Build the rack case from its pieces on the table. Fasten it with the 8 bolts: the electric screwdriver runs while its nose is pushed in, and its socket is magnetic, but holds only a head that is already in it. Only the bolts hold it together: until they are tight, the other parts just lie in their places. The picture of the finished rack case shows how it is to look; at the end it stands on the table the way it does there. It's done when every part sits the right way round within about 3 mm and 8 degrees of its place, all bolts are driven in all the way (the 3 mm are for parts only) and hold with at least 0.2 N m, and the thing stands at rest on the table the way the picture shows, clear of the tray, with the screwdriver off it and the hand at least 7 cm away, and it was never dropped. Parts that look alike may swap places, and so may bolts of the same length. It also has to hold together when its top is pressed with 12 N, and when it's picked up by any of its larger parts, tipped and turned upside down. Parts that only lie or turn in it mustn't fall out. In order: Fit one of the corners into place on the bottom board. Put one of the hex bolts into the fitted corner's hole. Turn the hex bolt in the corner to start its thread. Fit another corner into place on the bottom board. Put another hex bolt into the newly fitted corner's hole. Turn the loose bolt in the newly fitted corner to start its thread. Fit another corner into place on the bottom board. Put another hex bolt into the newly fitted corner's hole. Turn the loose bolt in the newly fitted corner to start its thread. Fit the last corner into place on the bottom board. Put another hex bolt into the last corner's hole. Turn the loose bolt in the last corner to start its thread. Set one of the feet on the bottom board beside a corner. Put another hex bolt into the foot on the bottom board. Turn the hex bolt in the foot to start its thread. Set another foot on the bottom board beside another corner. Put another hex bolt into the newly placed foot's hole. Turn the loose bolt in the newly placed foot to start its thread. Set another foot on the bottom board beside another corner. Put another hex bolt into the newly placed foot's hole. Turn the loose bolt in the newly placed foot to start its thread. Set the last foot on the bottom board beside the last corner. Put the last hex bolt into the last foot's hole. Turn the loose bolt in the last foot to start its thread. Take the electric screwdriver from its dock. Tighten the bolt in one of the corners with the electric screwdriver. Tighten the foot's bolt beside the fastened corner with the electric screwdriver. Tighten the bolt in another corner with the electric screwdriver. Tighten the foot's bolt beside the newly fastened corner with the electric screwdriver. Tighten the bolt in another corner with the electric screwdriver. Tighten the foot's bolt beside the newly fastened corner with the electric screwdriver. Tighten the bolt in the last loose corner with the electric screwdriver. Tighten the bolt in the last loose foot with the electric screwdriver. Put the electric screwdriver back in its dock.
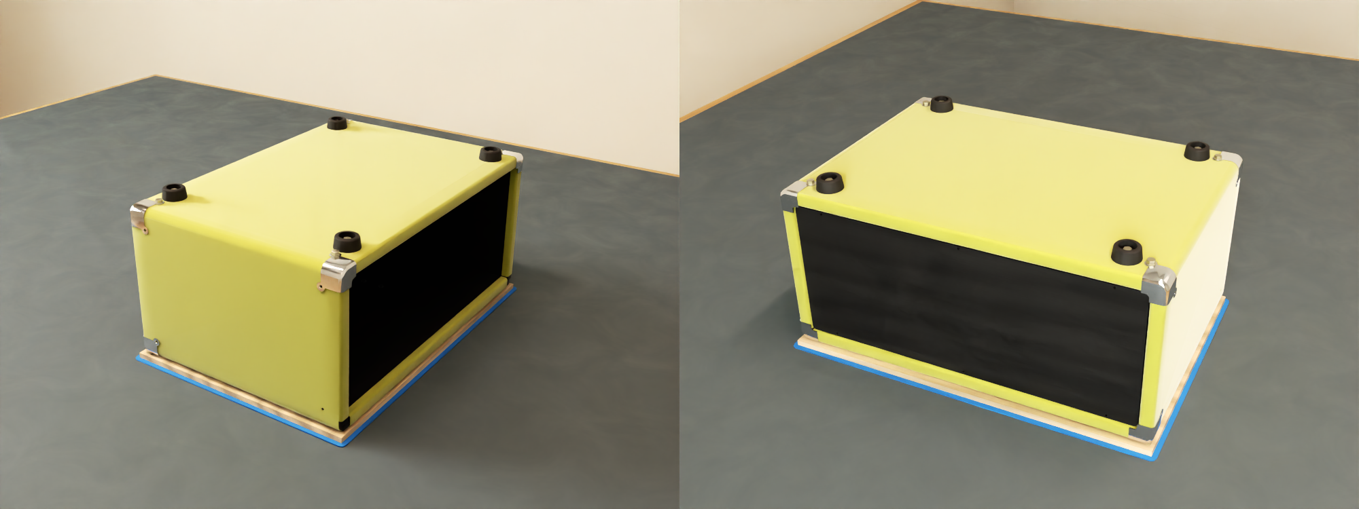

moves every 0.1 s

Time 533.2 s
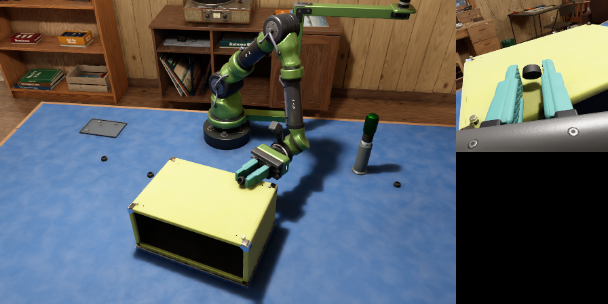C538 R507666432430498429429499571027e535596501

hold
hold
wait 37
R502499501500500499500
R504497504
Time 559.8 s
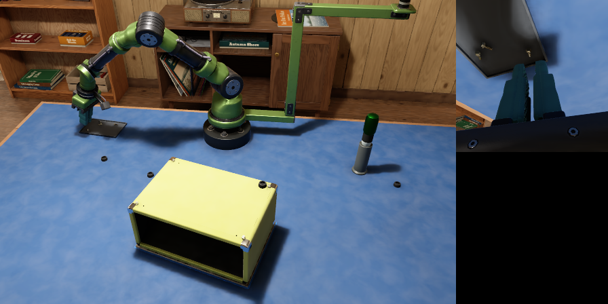C538 R368696547469594514461501408011e446600514

R497508505
R498505502500501500500
hold
hold
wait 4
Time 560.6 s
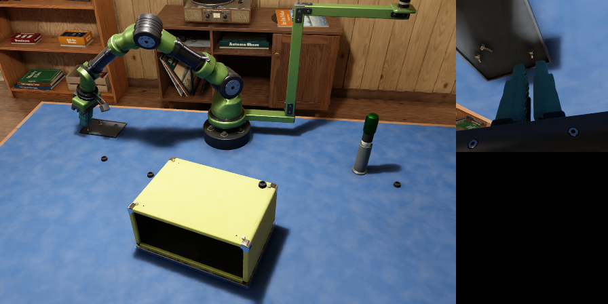C538 R367698548469594514459500409011e444601514

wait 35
R499502500
R498509501500502500500
R497515501500503500500
R498514501
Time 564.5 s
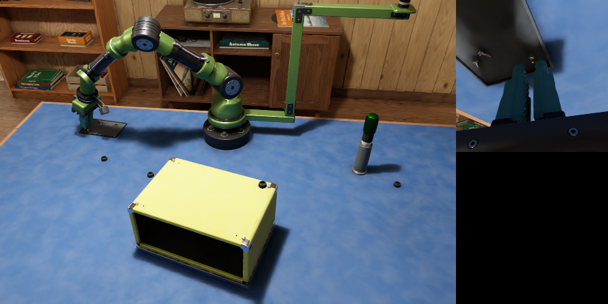C538 R367702549470594515457500410011e442604514

R499510500
R500505500
R500502500
R500501500
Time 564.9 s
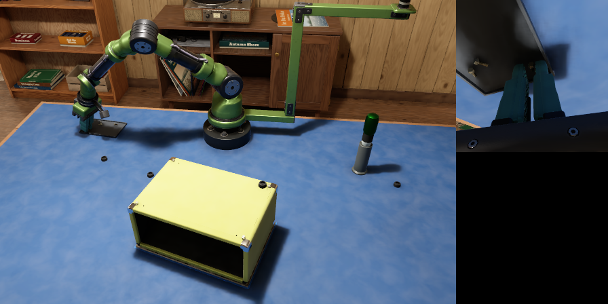C538 R366705549470594515457500410010e441605514

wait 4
R500500500500500500497
hold
hold
hold
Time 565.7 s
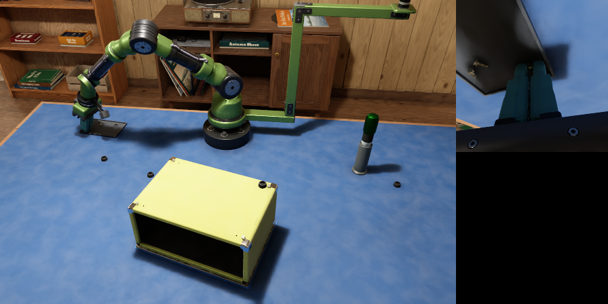C538 R366705549470594515457500410006e441605514

R500500500500500500497
hold
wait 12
R500498500
R500496498500499500500
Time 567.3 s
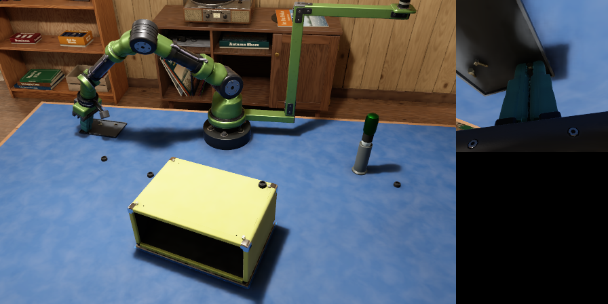C538 R366705549470594515457500410006e441605514

R501492494499497499500
R503489487499494498500
R505490474499488495500
R507493461498482493500
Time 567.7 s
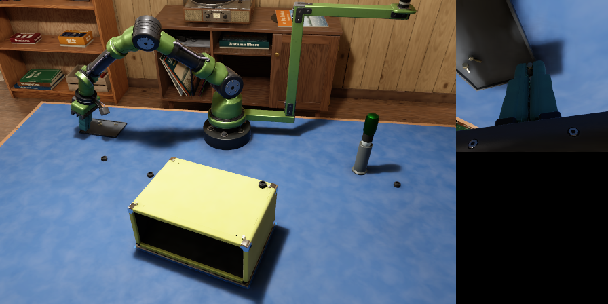C538 R368701543472595511466501406006e444602513

R510496451498478492500
R514498447497475492500
R517499446497474492500
R519499447497473492500
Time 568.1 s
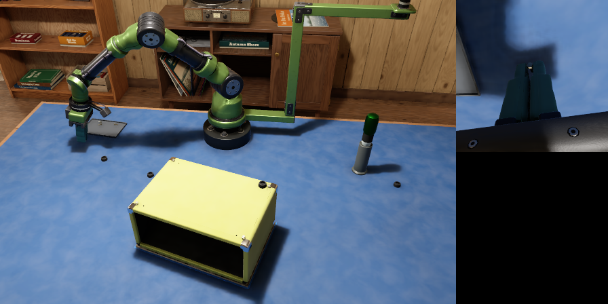C538 R372699523480598500497499400006e447599512

R521499446497472492500
R523498446496472493500
R525498447496472494500
R527497450496471495500
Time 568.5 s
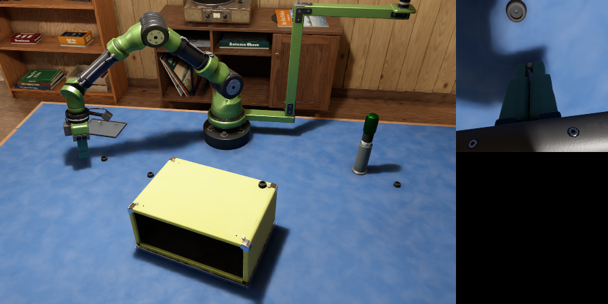C538 R381699499493599489537492408006e450598510

R530495452495471495500
R531492453495471496500
R531490454495470497500
R532487456495470497500
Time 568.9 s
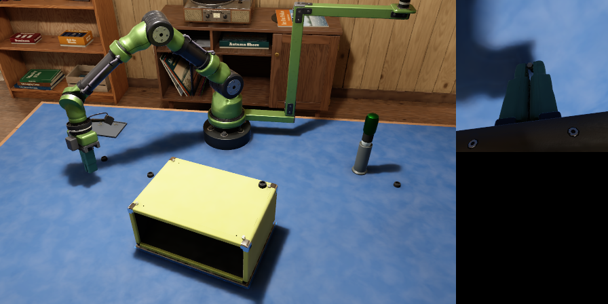C538 R395695476508598482577483438006e452597508

R533485458495470497500
R535482460495469498500
R535481462494469499500
R535480463493469499500
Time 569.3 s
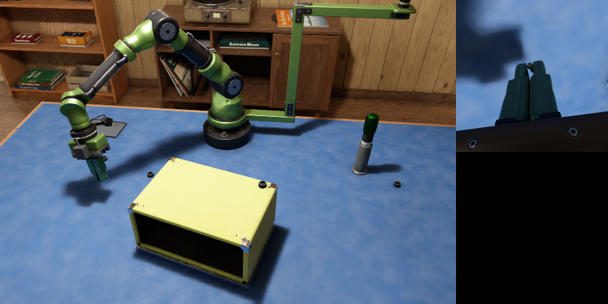C538 R410688458519596481595477481006e456595506

R536478465493469500500
R537475467493469501500
R538472470493468501500
R538471473493468501500
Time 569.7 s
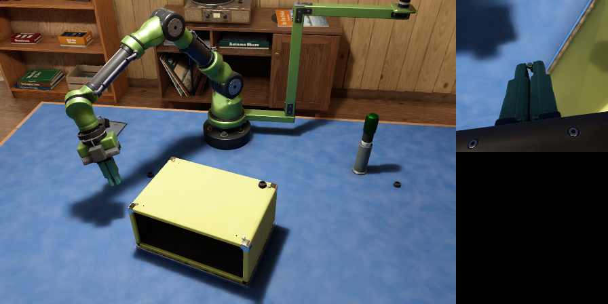C538 R426677443527595482593479530006e460593505

R538471475492468502500
R539473476491468503500
R540477479491468504500
R539483482491468504500
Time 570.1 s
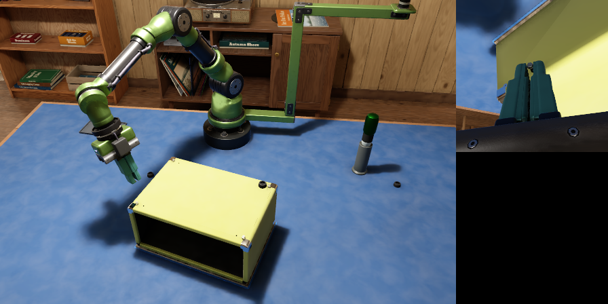C538 R443666432531594485568489572006e465591504

R534494486493472503500
R527504489494478503500
R518510493496486502500
R510512497497493501500
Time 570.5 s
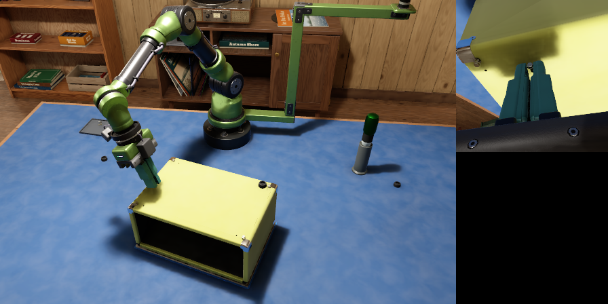C538 R454666427531594487541499591006e467590503

R504509499
R501505500
hold
R500501500501500500506
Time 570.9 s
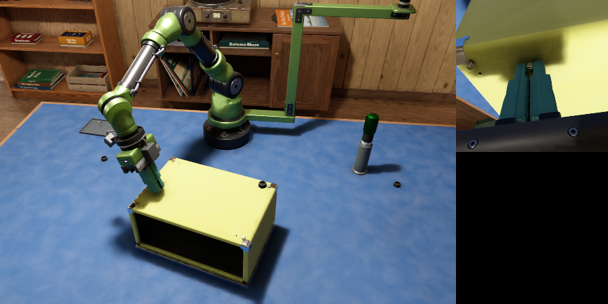C538 R456668427531594487539500592006e467590503

R500500500
R500500500500500500500
hold
hold
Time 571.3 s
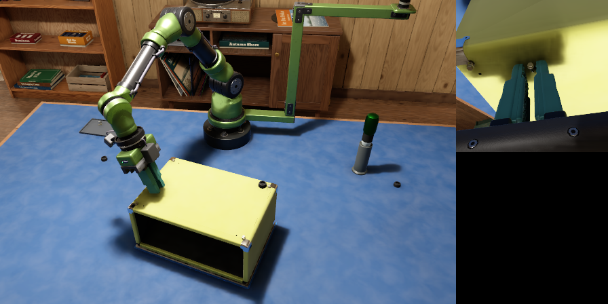C538 R456669427531594487539500592012e467591502

hold
hold
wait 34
R500499500499500497500
R500498500497500492500
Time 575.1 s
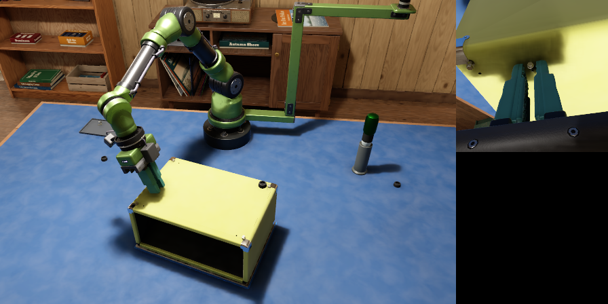C538 R456668427533594487539500592012e467591503

R500497500495499487500
R499497501493499483500
R499497501492500480500
R499497500492500479500
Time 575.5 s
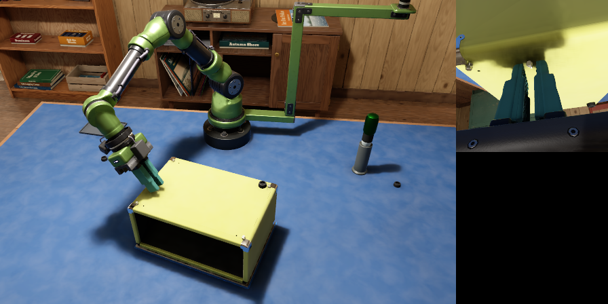C538 R456667427554581478538500593012e459594505

R499498500492499478500
R499499500491499477500e474520501
R498499500491500477500
R498499501492500478500
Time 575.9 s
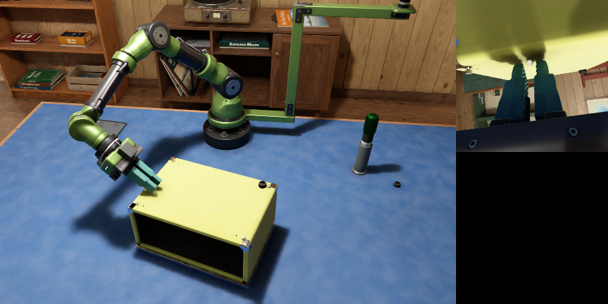C538 R455666427578555469537500593012e447603506

R498499501492499479500
R499499500492499479500
R499500501493500481500
R498502501493500483500
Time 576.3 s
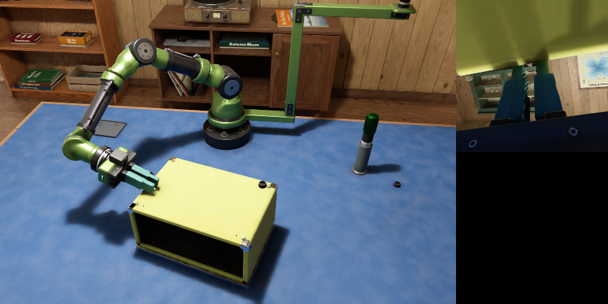C538 R454666428590525465536500593012e437615507

R499503501495500487500
R499502500497500493500
hold
hold
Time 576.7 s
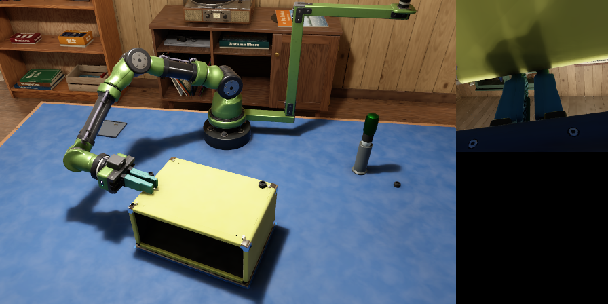C538 R454666428593512464536500593012e433621507

hold
hold
hold
hold
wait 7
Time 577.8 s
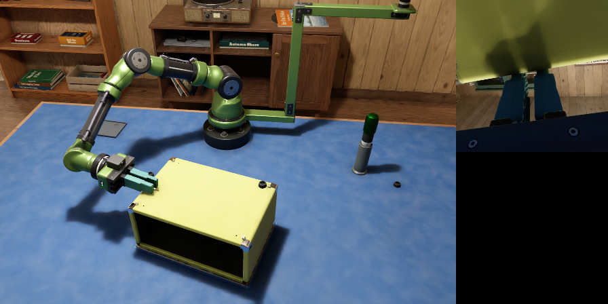C538 R454666428593512464536500593012e433621507

R501501500501500501488
hold
hold
hold
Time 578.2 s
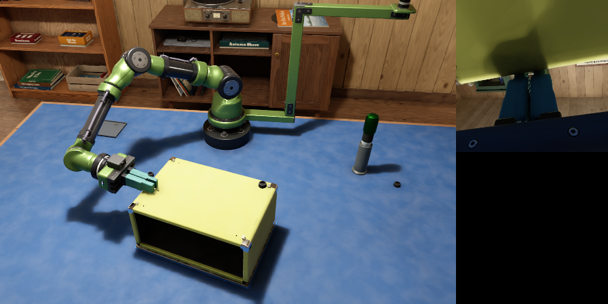C538 R454666428593512464536500593006e434621507

hold
hold
R500499500
R501496501500499501500e504495498
R506491501499498503500e510486495
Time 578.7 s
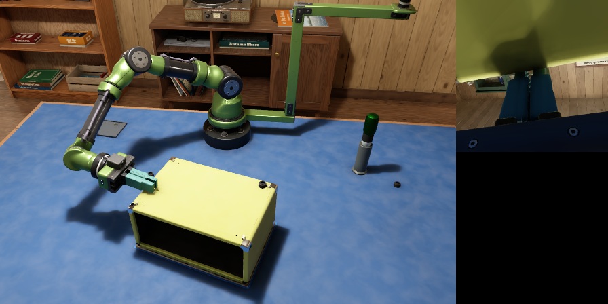C538 R454666428593513465536500593006e434620507

R513488502499496507500
R524487503498492514500
R535489504496487521500
R544494505494484526500
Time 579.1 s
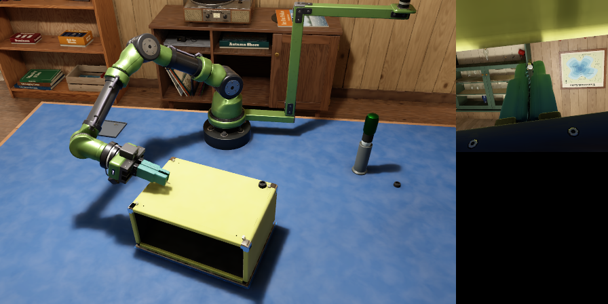C538 R464661429592531475523509597006e443608505

R549498506493481528500
R551500507492478529500
R550500507491476530500
R549499507490475529500
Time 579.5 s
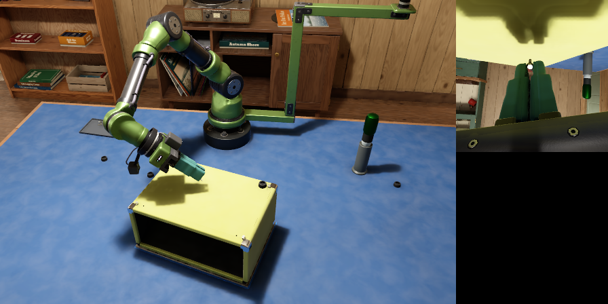C538 R486661431575567496484523596006e460594504

R550500507490475528500
R549500506490474528500
R546499504490473527500
R542499503491475525500
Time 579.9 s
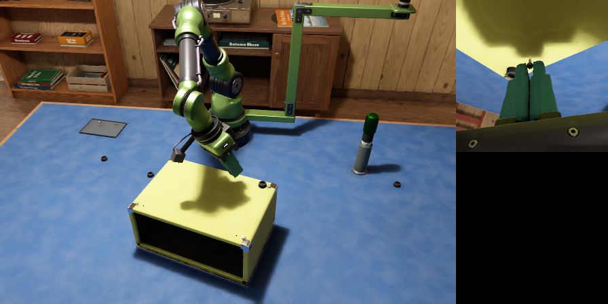C538 R507660433539592508439519577006e478586503

R539500502492477522500
R532503502493481517500
R522506501495487511500
R512507501497492507500
